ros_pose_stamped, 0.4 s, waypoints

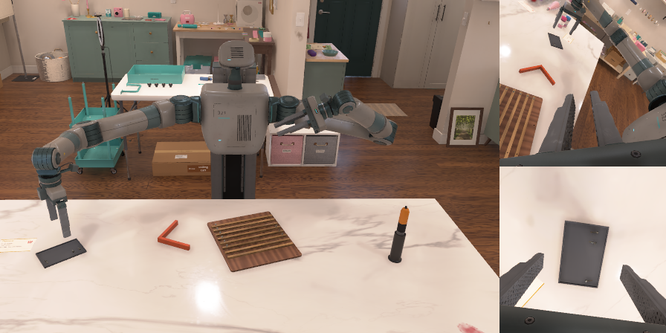R 655 -617 877, -1 0 -100, 80 60 0, 118. L 434 158 1151, -1 -91 -42, -70 -29 65, 24. Base. Camera 1974 -41 1775, -89 5 -45, 5 100 3
right_pose: {position: {x: 0.6555, y: -0.6171, z: 0.8769}, orientation: {x: -0.446, y: -0.895, z: 0.001, w: 0.004}}
right_gripper: {position: 0.1184}
left_pose: {position: {x: 0.4341, y: 0.1584, z: 1.1507}, orientation: {x: 0.779, y: -0.322, z: 0.200, w: 0.500}}
left_gripper: {position: 0.0245}
base: {forward: 0.0000, left: 0.0000, turn_left: 0.000}

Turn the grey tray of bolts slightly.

right_pose: {position: {x: 0.6651, y: -0.6290, z: 0.7740}, orientation: {x: -0.446, y: -0.895, z: 0.000, w: 0.001}}
left_pose: {position: {x: 0.4342, y: 0.1583, z: 1.1506}, orientation: {x: 0.778, y: -0.322, z: 0.200, w: 0.501}}
base: {forward: 0.0000, left: -0.0001, turn_left: 0.000}
